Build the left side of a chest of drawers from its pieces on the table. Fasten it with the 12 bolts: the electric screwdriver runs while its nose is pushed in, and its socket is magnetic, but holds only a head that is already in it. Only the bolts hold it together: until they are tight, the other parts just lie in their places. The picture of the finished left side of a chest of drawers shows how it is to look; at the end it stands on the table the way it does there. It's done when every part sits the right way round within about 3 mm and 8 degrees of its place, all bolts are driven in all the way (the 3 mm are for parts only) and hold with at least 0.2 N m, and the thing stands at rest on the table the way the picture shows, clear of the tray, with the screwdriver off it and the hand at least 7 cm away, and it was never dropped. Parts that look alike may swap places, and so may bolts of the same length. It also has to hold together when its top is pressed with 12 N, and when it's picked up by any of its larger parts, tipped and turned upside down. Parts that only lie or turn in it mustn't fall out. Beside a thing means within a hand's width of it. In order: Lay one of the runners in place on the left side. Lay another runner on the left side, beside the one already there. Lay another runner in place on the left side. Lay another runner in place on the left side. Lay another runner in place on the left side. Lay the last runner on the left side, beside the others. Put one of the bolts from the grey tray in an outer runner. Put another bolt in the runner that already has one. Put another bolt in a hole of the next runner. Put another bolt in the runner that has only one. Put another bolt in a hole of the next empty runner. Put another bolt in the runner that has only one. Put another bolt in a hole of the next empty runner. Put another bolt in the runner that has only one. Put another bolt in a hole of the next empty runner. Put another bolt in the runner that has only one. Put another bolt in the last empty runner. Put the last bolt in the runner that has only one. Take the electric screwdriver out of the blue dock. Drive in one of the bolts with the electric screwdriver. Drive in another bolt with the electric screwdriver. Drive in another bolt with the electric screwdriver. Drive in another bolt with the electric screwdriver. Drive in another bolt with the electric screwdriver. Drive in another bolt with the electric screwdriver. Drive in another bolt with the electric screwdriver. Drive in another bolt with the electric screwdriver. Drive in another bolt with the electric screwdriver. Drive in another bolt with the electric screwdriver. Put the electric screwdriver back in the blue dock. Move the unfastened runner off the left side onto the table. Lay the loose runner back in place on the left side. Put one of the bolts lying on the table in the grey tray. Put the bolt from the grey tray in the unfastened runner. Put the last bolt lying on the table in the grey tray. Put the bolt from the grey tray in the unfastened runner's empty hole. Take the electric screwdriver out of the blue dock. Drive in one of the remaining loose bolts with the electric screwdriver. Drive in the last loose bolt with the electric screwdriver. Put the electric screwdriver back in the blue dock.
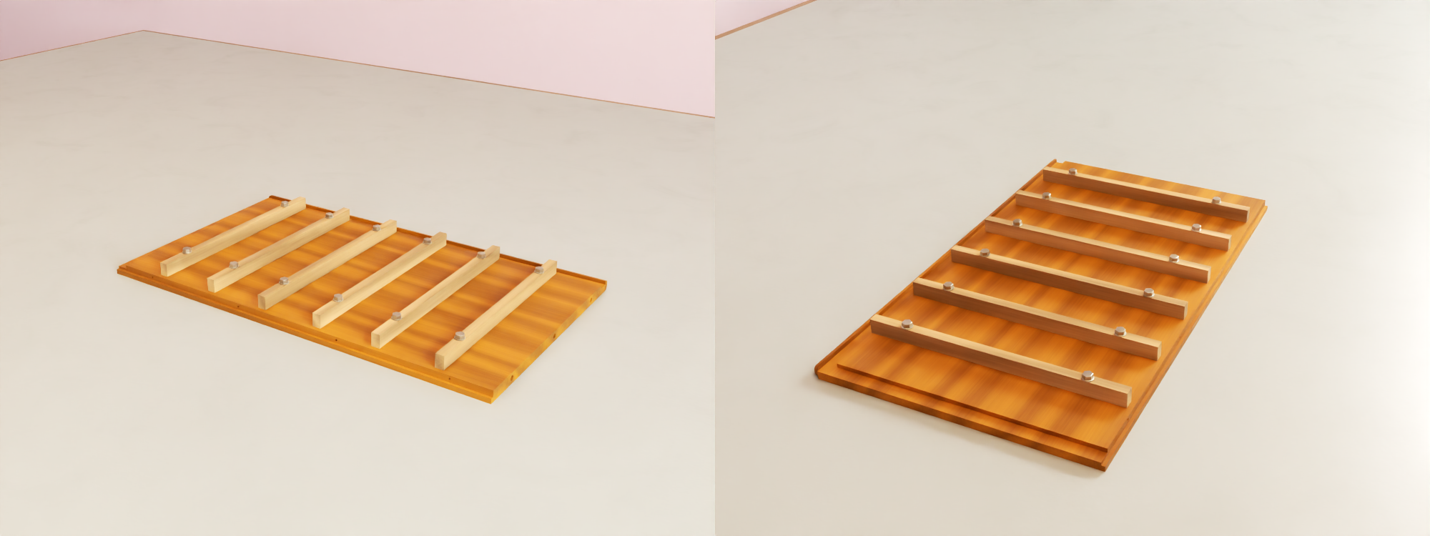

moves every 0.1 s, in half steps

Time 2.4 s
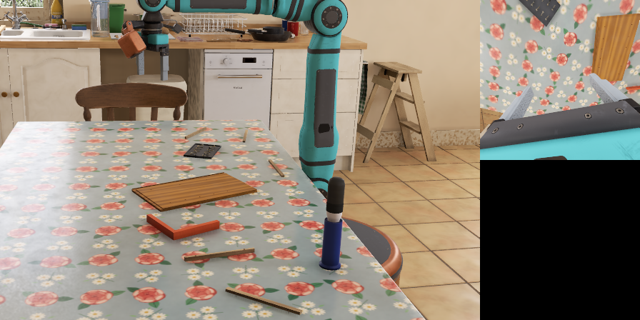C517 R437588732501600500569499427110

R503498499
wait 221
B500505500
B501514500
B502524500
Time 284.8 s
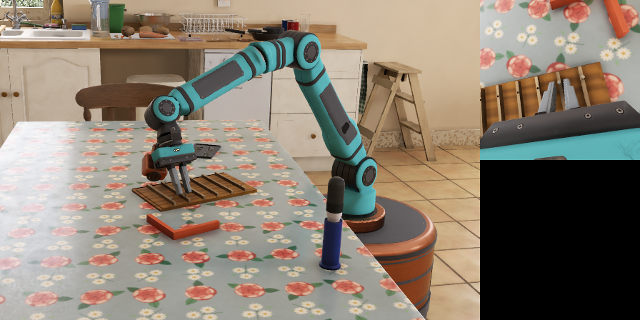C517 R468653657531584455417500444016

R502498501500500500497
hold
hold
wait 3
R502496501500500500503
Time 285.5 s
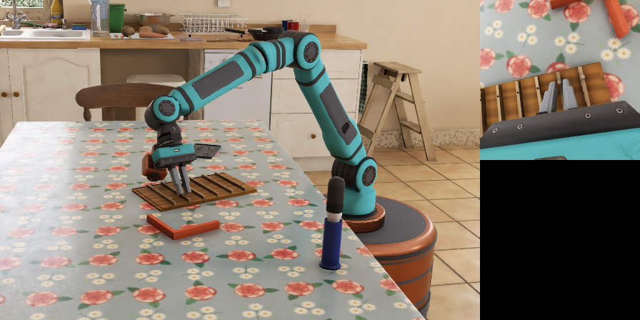C517 R468653657531584455417501444013

hold
R502496501500500500497
R501482503
R502462504500498500500
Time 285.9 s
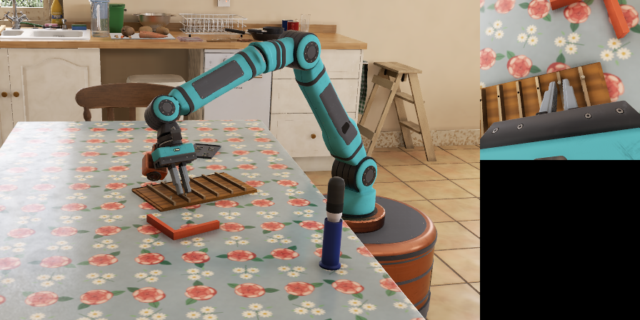C517 R468652657531584455417501444013

R504448517502484504500
R506446535507468507500
R506462554511450512500
R507478566515438514503
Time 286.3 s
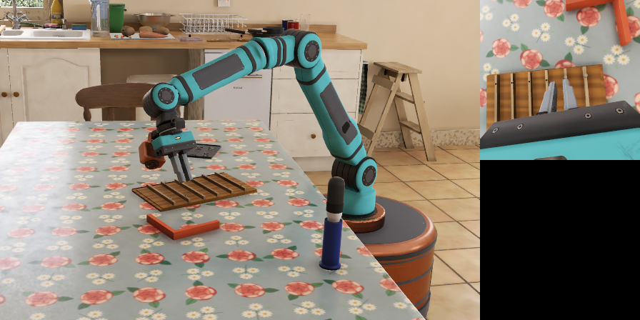C517 R469645662534587464428500431014

R507494571514432516500
R504500574512430518497
R503502576511430519500
R502502578510430521500
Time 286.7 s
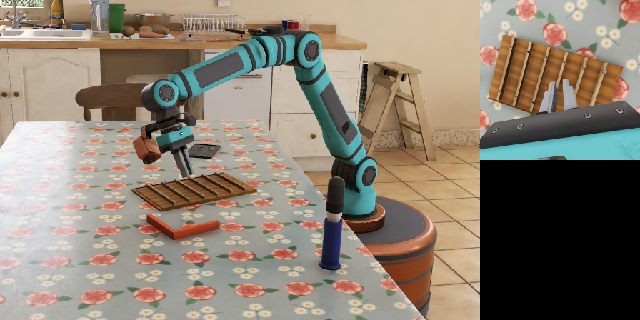C517 R470645674536592483459500409013

R502502578509430523500
R502502575506430523500
R503502573504430524500
R504500572501430524503
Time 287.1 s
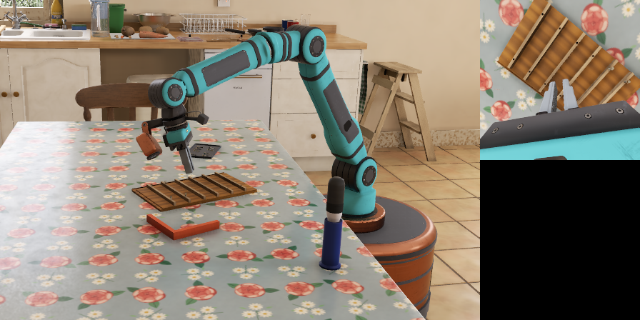C517 R470646684529596497491500400013

R502500570499430523500
R501500569496430524497
R500502567495430523500
R501502565492430523500
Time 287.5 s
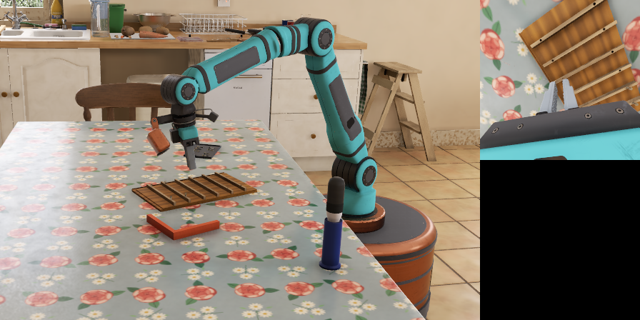C517 R471647696514599504534499406013

R502500563489430521500
R503498562487430520500
R502498563486430517500
R502498563485430516500
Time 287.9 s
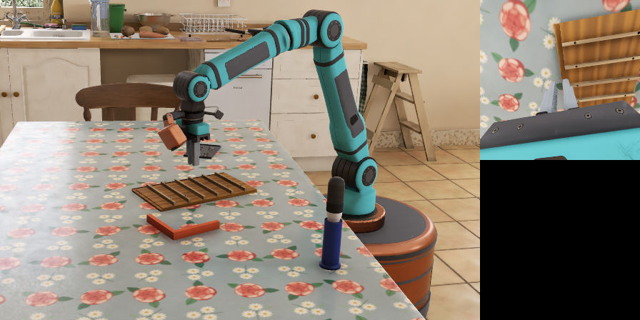C517 R471647706502600501567499425013

R502498563483430515503
R502498560481430514500
R503496559480430513497
R504496557479430510500
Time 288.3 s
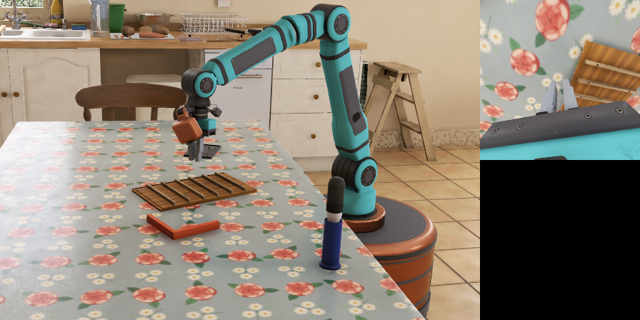C517 R471647716496599490590499456013

R505496558477430509500
R507496559477430506500
R509498560476430504500
R510498559477430502500
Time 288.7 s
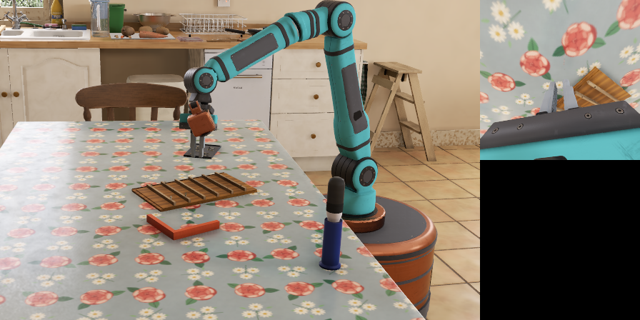C517 R472647725499597476600499493013

R511498560477430499503
R513498561478430498500
R515496562478430493497
R514498564479430491500
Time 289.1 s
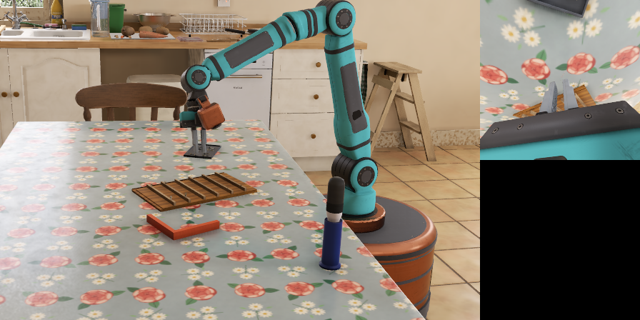C517 R474647733509594467596500526013

R514496564480430490500
R515496565480430487500
R515496565481430485500
R516496567484430485500
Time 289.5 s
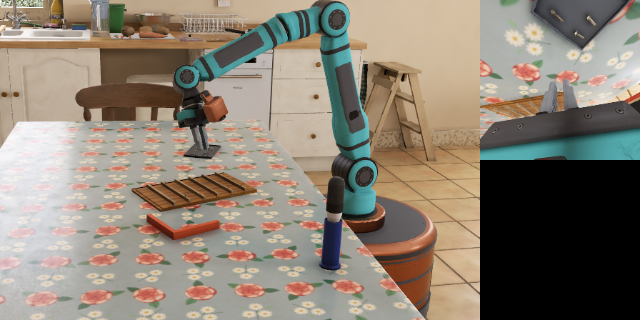C517 R476647744531588464577500564013

R515496569485430483503
R517496570489430481500
R517496570490428479497
R518496571492428478500
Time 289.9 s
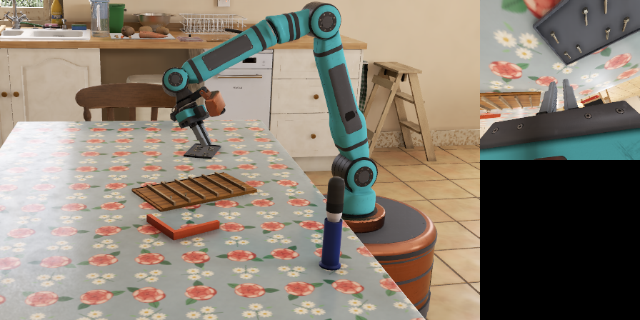C517 R479647755551582472547500588013

R515496569494432480500
R514494566497438479500
R510494554497448482500
R508496543500458486500
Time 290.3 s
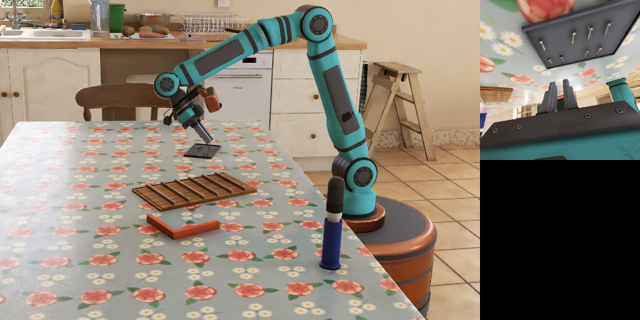C517 R481646765565575488516501599013

R506496528501472491503
R505498515
hold
R503498502501498498497
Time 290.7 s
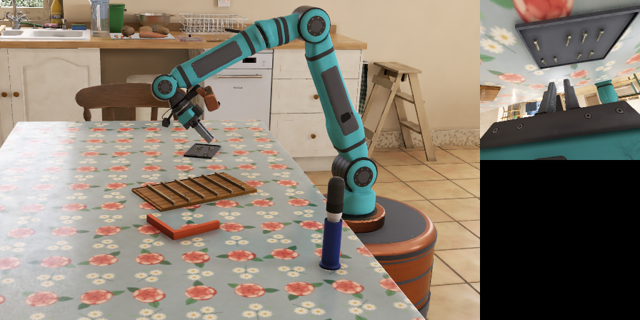C517 R481646767568573495507500600016

hold
hold
hold
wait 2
R503496499500500500503
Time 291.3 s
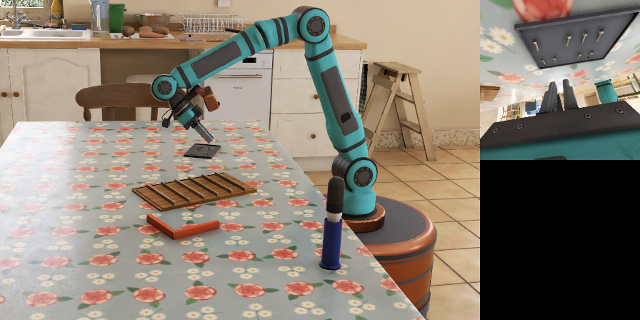C517 R481646768569572495507500600013

hold
R503496499500500500497
hold
hold
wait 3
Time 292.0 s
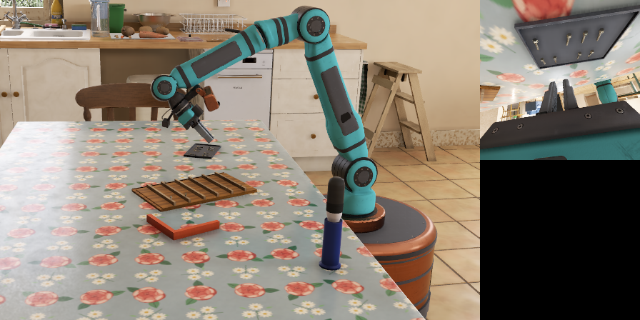C517 R481646768569572495507500600013

R502498501501500503503
hold
R503498499500500500497
R503498499500500500500
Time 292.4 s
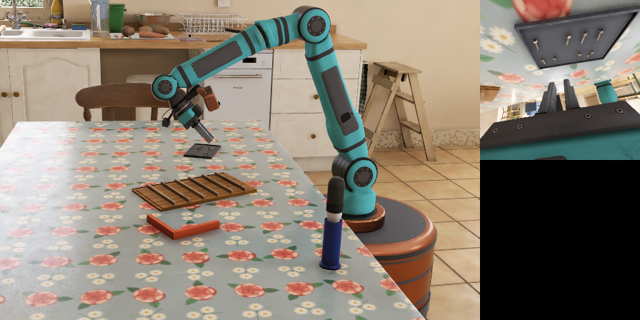C517 R481646768568573495507500600016

hold
R500498500
R494508501500504500500
R487522501500506500500
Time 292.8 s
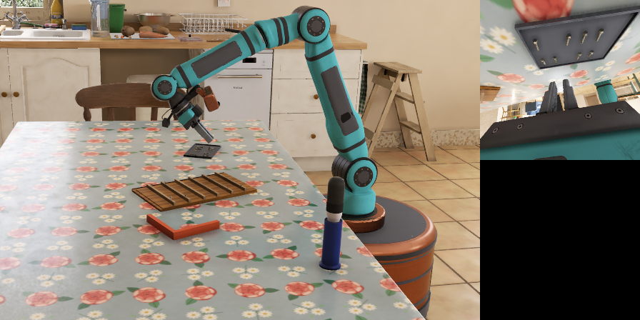C517 R481646768569573495507500600013

R482538503500508500500
R480548501500510500500
R484548502500510500500
R489542502500508500503
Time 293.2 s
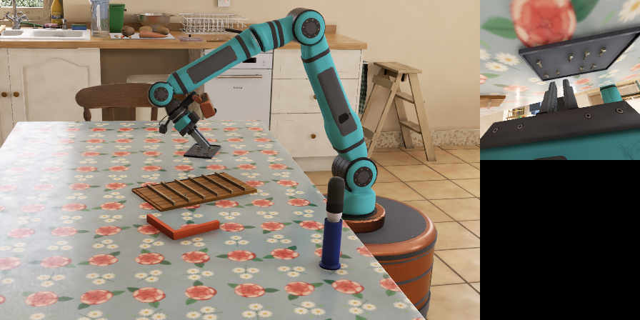C517 R478653768569572492512500599013

R496528502
hold
hold
R502498501501500503503
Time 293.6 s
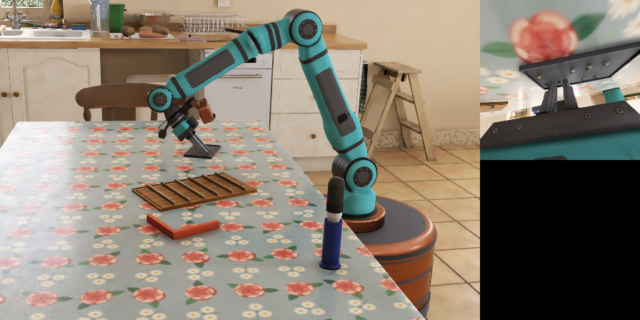C517 R477657768568572490514500599016

R502498501501500503497
hold
R503498499500500500500
hold
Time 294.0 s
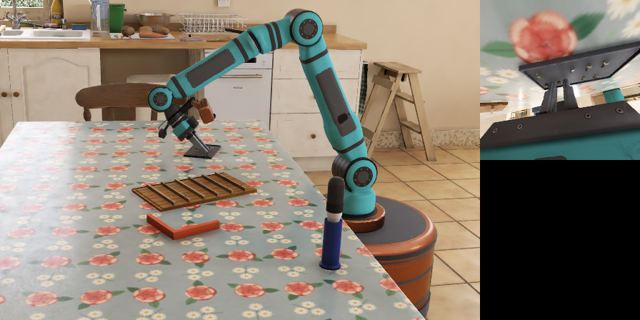C517 R477657768568573490514500599013

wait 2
R503498499500500500503
R502498501500500500503
R502498501500500500503
R502498501500500500503
R503498499500500500503
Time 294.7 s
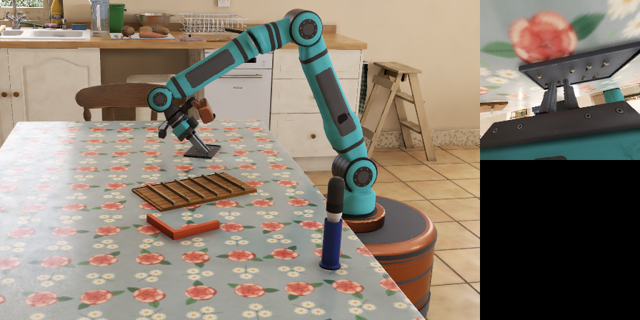C517 R477657768568573490514500599016

R503498499502500501497
hold
hold
hold
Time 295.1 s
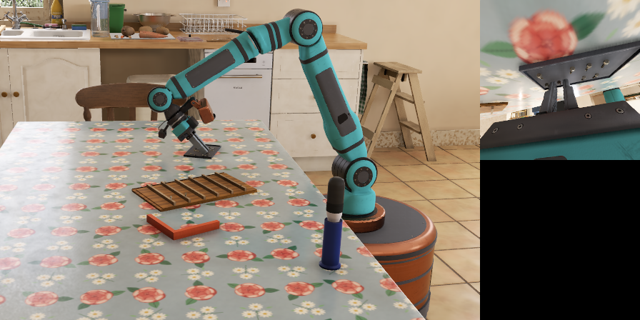C517 R477657768568573491514499599013

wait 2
R503498499500500500503
R503498499500500500503
R503498499500500500497
hold
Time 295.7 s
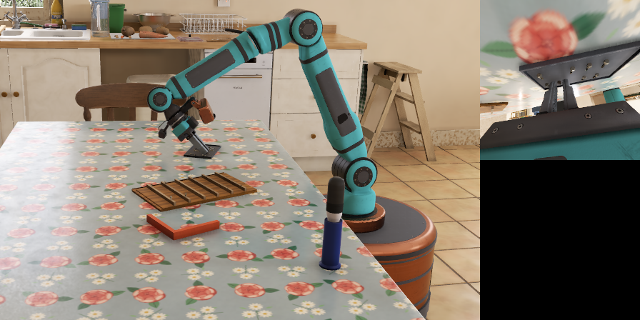C517 R477657768568573491514499599013

hold
hold
R503496499
hold
hold
hold
R503498499
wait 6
R502498501499500502497
hold
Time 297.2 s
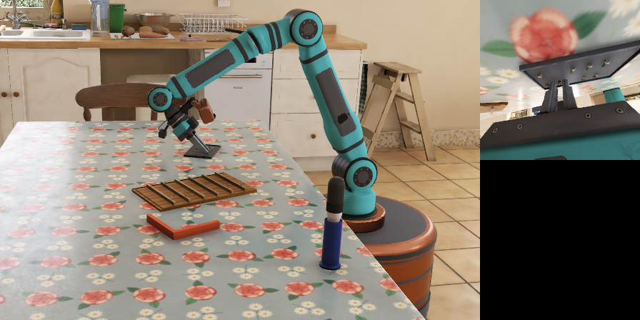C517 R477657768568573491514500599009

hold
R503498499500500500497
hold
hold
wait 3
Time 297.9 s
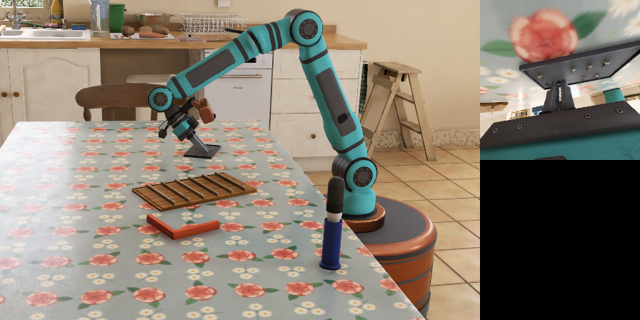C517 R477657768568573491514500599006

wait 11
R501488498501500506500
R500468496501502513500
R496452476504506527500
R494444446506514539500
